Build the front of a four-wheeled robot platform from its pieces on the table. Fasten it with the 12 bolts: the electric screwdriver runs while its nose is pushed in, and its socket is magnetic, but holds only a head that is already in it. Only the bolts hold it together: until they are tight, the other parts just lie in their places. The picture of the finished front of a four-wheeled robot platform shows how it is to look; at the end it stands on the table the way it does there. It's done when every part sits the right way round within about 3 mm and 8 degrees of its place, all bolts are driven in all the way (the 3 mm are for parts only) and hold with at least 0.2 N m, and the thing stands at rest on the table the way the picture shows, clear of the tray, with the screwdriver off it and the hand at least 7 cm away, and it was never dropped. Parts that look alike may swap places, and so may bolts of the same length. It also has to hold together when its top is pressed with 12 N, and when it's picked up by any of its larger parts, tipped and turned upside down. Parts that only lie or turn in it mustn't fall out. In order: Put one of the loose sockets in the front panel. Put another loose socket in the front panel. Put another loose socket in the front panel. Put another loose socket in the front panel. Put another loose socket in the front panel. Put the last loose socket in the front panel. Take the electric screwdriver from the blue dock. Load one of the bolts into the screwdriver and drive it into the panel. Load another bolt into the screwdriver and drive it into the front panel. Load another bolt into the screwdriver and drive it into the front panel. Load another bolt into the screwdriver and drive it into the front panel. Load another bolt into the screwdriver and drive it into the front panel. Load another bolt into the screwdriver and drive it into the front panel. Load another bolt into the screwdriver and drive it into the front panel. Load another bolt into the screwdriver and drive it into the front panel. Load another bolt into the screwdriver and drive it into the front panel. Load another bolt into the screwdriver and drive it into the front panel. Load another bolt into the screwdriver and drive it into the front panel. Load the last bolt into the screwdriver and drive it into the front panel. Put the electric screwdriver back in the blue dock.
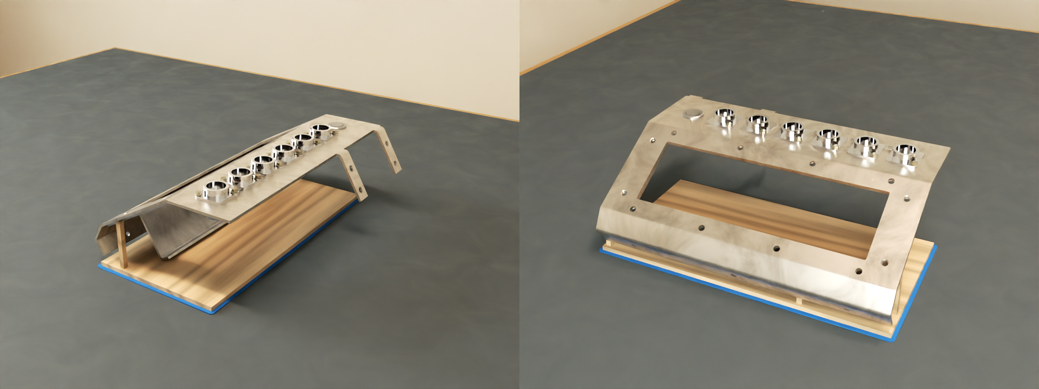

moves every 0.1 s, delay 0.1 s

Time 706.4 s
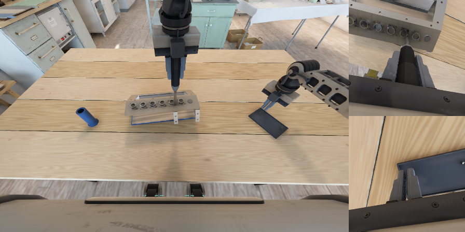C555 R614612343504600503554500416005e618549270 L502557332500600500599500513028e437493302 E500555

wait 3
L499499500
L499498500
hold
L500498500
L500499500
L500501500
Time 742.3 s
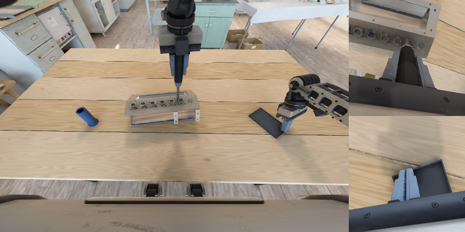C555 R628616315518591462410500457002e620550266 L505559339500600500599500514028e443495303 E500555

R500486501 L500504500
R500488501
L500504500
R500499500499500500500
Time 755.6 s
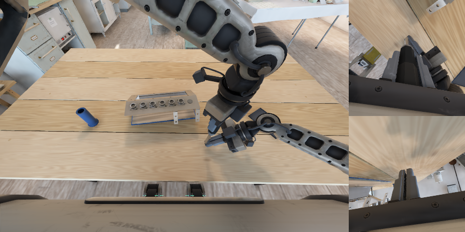C555 R534612296422562492509500400002e622559247 L533575297500600500577500564028e468489297 E500555

hold
L499501500
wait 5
L500500500
L500499500
L500498500
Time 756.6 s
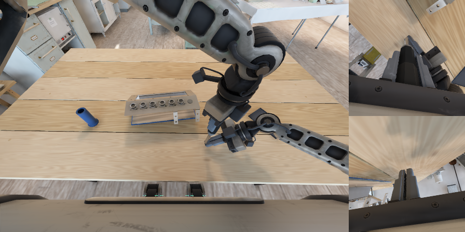C555 R534612296422562492509500400002e622560247 L533575297500600500577500564028e468489297 E500555

hold
hold
L500500500
L499500501
L499500500
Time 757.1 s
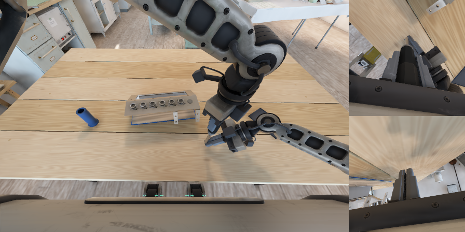C555 R534612297422562493509500400002e622559247 L533575297500600500577500564028e468489297 E500555

hold
L500500499
L501500499
hold
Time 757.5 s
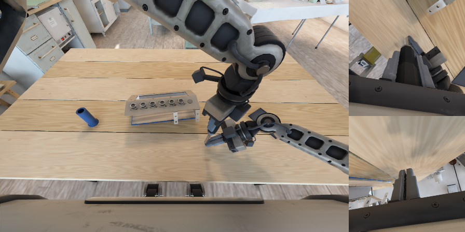C555 R534612296422562492509500400002e622559247 L533575297500600500577500564028e468489297 E500555

L500500500
hold
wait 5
L500499500
L501497500
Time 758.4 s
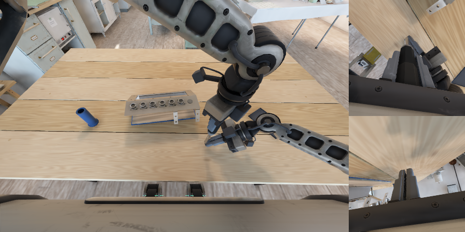C555 R534612296422562492509500400002e622559247 L533575297500600500577500564028e468489297 E500555

L502497500
L502499501
L501501500
L499501500
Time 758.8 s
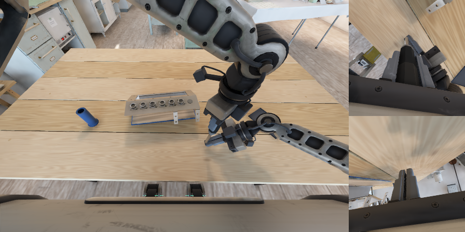C555 R534612297422562493509500400002e622559247 L533575297500600500577500564028e468489297 E500555

hold
hold
L500500499
hold
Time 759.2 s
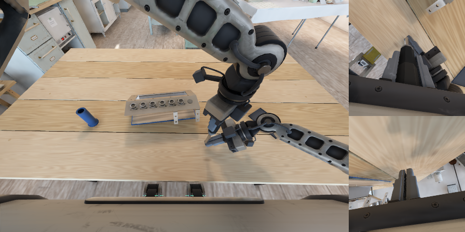C555 R534612296422562492509500400002e622559247 L533575297500600500577500564028e468489297 E500555

L500500500
hold
hold
hold
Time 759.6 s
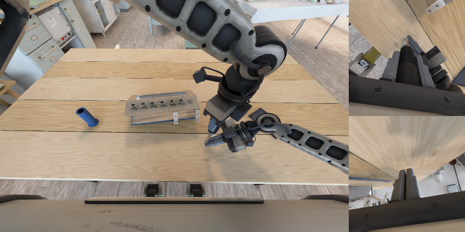C555 R534612296422562492509500400002e622559247 L533575297500600500577500564028e468489297 E500555

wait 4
L500500500500503500500
L500500500500508500500
L500500500500513500500
L500500500500515500500
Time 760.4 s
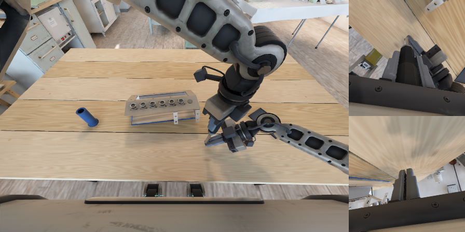C555 R534612296422562493509500400002e622559247 L533575297500600500582500558028e468489297 E500555

L500500500500515500500
L500499500500515500500
L501499500500515500500
L501499500500515500500
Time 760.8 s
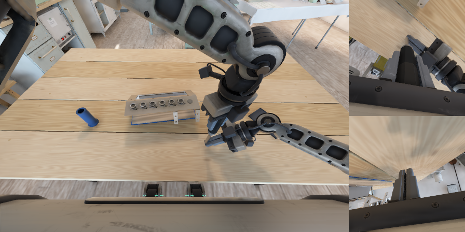C555 R534612297422562493509500400002e622559247 L533575297500600500593500538028e467491299 E500555

L500499499500515500500
L500499499500515499500
L500499500500515499500
L501499500500515500500
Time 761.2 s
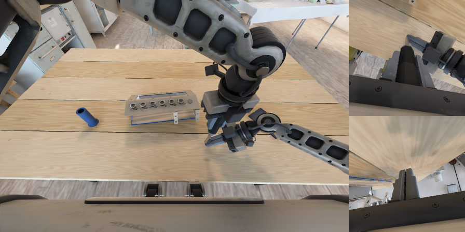C555 R534612296422562492509500400001e622559247 L533575297500600500599500516028e466493300 E500555

L501499500500514500500
L500499500500514499500
L500499500500513499500
hold
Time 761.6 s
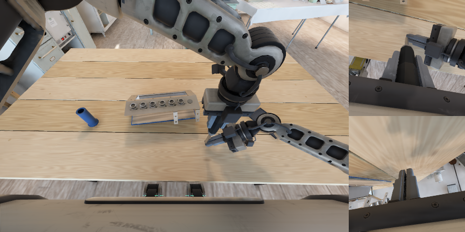C555 R534612297422562492509500400001e622559247 L533575297500600500600500495028e466494300 E500555

L501499501499502500500
hold
hold
hold
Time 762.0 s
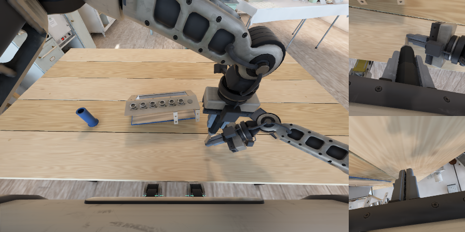C555 R534612296422562492509500400001e622559247 L533575297500600500600500490028e466495301 E500555

hold
hold
hold
hold
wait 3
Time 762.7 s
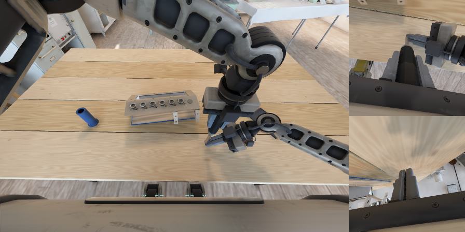C555 R534612296422562493509500400001e622559247 L533575297500600500600500491028e466495301 E500555

R500501500500500500514
R500501500500500500513
hold
hold
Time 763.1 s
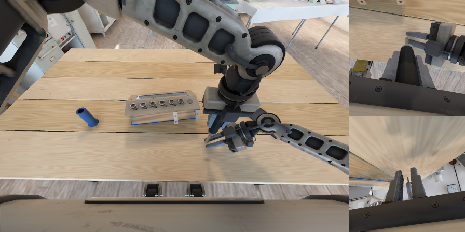C555 R534612296422562492509500400014e622560247 L533575297500600500600499491028e466495301 E500555

R501500500
R509500500 L499495499
R519499501 L499490499
R527496503500500499500 L500483500500499500500
R531492506501500497500 L500477501500498500500
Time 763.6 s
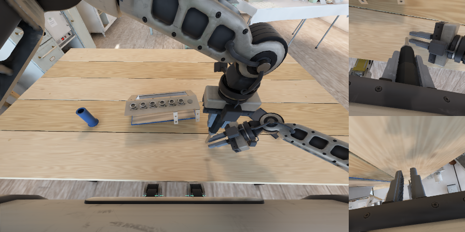C555 R539612297422562493509500400014e624555245 L533573297500600500600499491028e465493300 E500555

R532486510501500490500 L500468501500497500500
R532480512501500482500 L499461502500496500500
R533475513502500475500 L494459511500494500500
R534472514503500472500 L486464522500493500500
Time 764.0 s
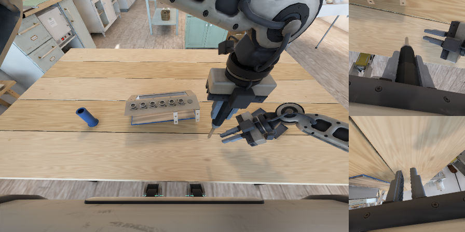C555 R551606301431573494509500400014e627548246 L533561297500600500600499495028e463489299 E500555

R534472515503500471500 L479477533500494500500
R533473515502500470500 L476489541500494500500
R533473515502500470500 L475497545500494501500
R534472514502500471500 L475500545501495500500
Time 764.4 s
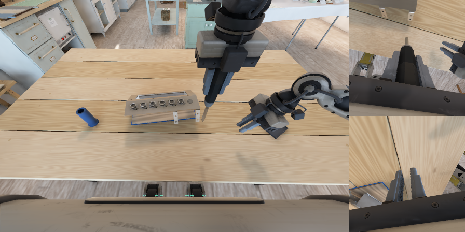C555 R566594307468595497509500400014e628542251 L525550310501600499600499504028e454486299 E500555

R532472513502500474500 L476501541501496500500
R528474513502500477500 L479501536500496500500
R523478511501499482500e495493519 L484501528500497500500
R518483508500499487500e498487513 L489503520
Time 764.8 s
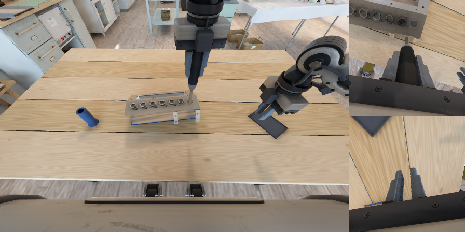C555 R580582313506600501508501400014e625543260 L515551328501600500599500511028e448490301 E500555

R513487505500500491500 L494505511
R508492503500500495500 L498508504
Re501496502 L500508500
R501499500500500499500 L500504499
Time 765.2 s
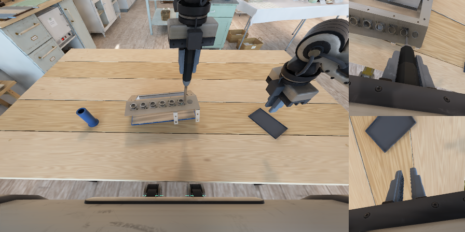C555 R586577315520598502509500400014e624539264 L512554333501600500599499512028e447493302 E500555

R500500500
L500499500
L500500500
hold
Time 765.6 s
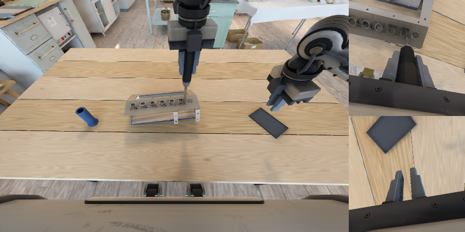C555 R586576316521598502509500400014e624538265 L512554333501600500599499512028e447493302 E500555

hold
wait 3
L500500500500499500500
L500502499
L500503499
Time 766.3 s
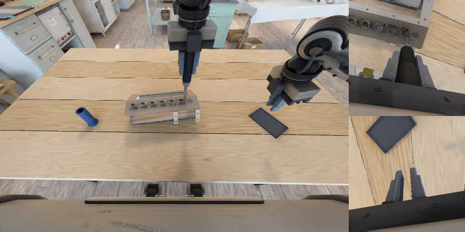C555 R586576316521598502509500400014e624538265 L512554333501600500599499513028e447493302 E500555

L500502499
L500502500
L501502499
L501501499
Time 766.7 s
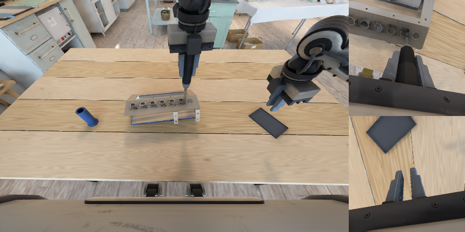C555 R586576316521598502509500400014e624538265 L512556333501600500599499513028e447493303 E500555

hold
hold
L500499500
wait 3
L500500500
L500501500
L500502500
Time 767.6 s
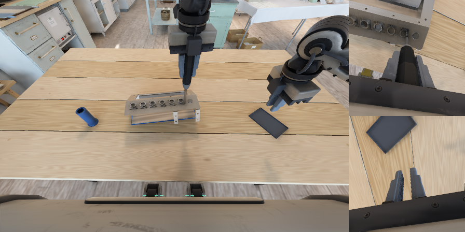C555 R586576316521598502509500400014e624538265 L512556333500600500599500513028e447494303 E500555

hold
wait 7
L500499501
L499498501
L500499500
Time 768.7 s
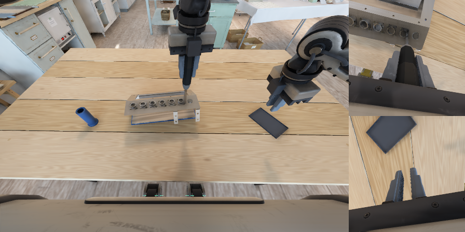C555 R586576316521598502509500400014e624538265 L512557333500600500599500513028e447494303 E500555

hold
L500501499e502497499
hold
L500501500
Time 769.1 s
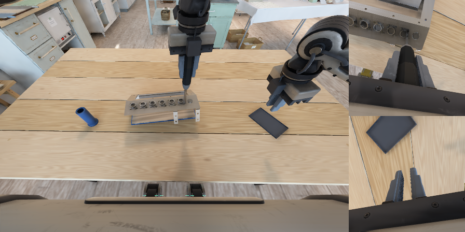C555 R586576316521598502509500400014e624538265 L512557333501600500599500513028e447493303 E500555

hold
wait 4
L500503500
L501504499
L501505499
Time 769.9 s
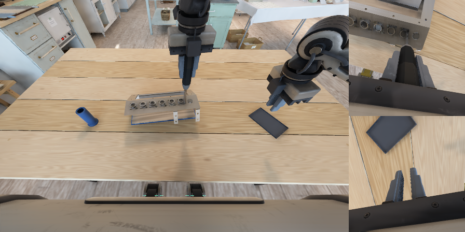C555 R586576316521598502509500400014e624538265 L512557333500600500599500513028e447493303 E500555

L500505499
L500505500
hold
hold
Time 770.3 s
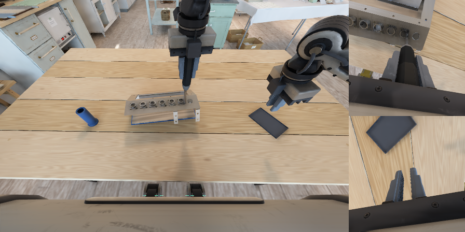C555 R586576316521598502509500400014e624538265 L512558333500600501599500513028e447493303 E500555

hold
hold
hold
L500504500
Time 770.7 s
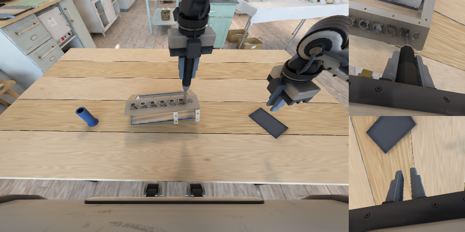C555 R586576316521598502509500400014e624538265 L512558333500600500599500513028e447493303 E500555

hold
hold
L500504500
hold
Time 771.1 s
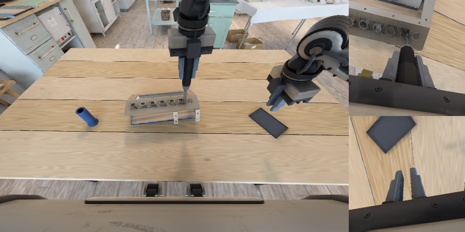C555 R586576316521598502509500400014e624538265 L512558333500600500599500513028e447493303 E500555

hold
L500504500
hold
hold
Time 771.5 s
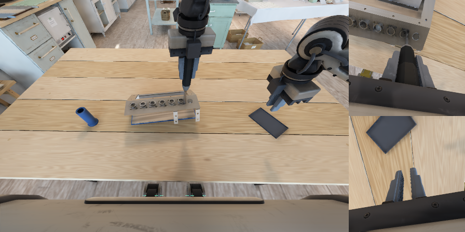C555 R586576316521598502509500400014e624538265 L512558333500600500599500513028e447493303 E500555

L500504500
hold
hold
L500504500
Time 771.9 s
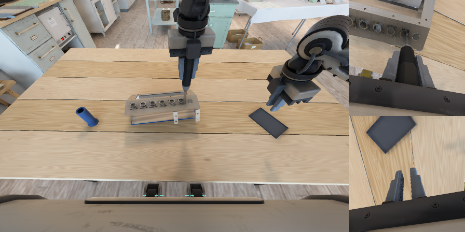C555 R586576316521598502509500400014e624538265 L512558333500600500599500513028e447494303 E500555

hold
hold
hold
hold
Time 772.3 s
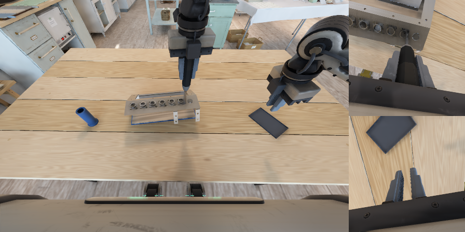C555 R586576316521598502509500400014e624538265 L512558333500600500599500513028e447494303 E500555

hold
L500504500
hold
L500504499
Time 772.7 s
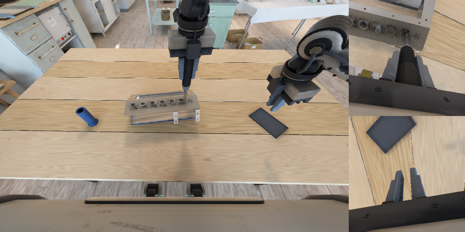C555 R586576316521598502509500400014e624538265 L512559333500600500599500513028e447494303 E500555

hold
hold
hold
hold
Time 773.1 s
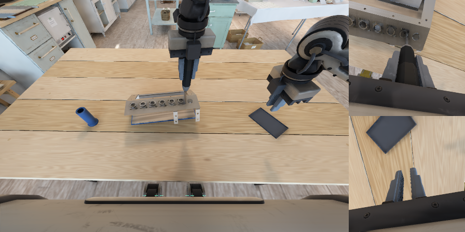C555 R586576316521598502509500400014e624538265 L512559333500600501599500513028e447494303 E500555

hold
L500502500
L500500500
L500499500
L500499500
hold
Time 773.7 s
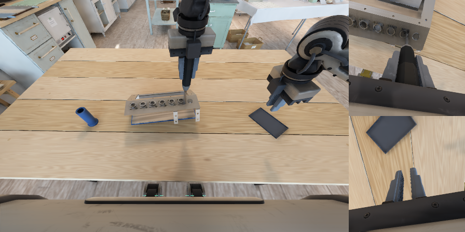C555 R586576316521598502509500400014e624538265 L512558333500600500599500513028e447493303 E500555

hold
hold
hold
hold
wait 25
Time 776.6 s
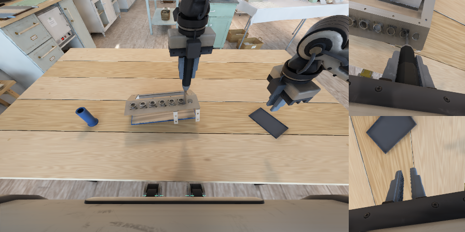C555 R586576316521598502509500400014e624538265 L512558333500600500599500513028e447493303 E500555

hold
hold
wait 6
L500497499
L500488499
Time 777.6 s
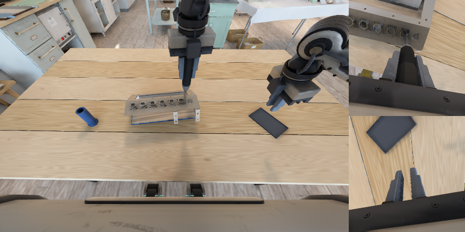C555 R586576316521598502509500400014e624538265 L512558333500600500599500513028e447493303 E500555

L495478499
L483474499
L469480500
L455490500500499500500
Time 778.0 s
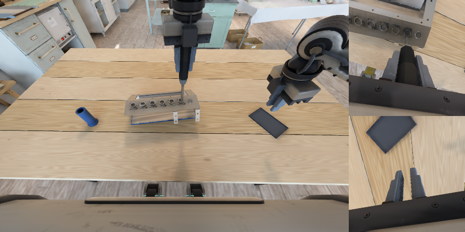C555 R586576316521598502509500400014e624538265 L507550333501600500599499513028e444490301 E500555

L448498498500498501500
L446501496
L448502496500499500500
L449503496500498500500e457502483
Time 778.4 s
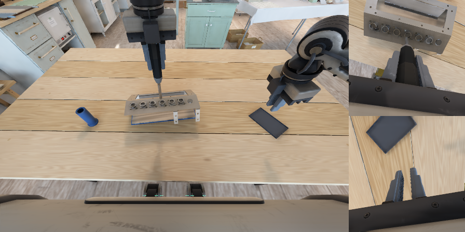C555 R586576316521598502509500400014e624538265 L483549332501600501599499515028e420489295 E500555

L449503496
L449501495500498500500
L448501495499498500500
L448500496499498501500
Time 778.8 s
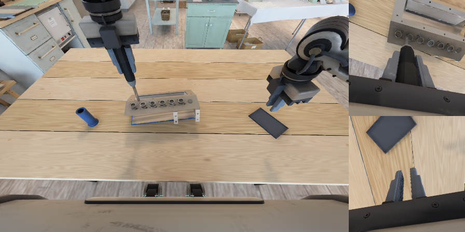C555 R586576316521598502509500400014e624538265 L460551330501600500598499518028e402492286 E500555

L448501497500498501500e468508474
L448502497500498500500
L447502497500498500500
L447501497
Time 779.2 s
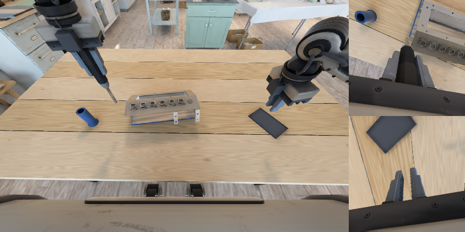C555 R586576316521598502509500400014e624538265 L441552328501600500598499521028e392496278 E500555

L447500496500498501500
L448500495
L450501496500498500500e484512475
L453502497
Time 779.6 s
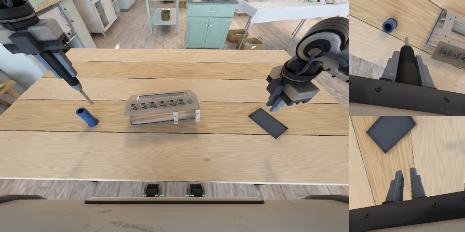C555 R586576316521598502509500400014e624538265 L418553326500600500597500523028e382503266 E500555

L459504498
L474509498
L487511499
hold
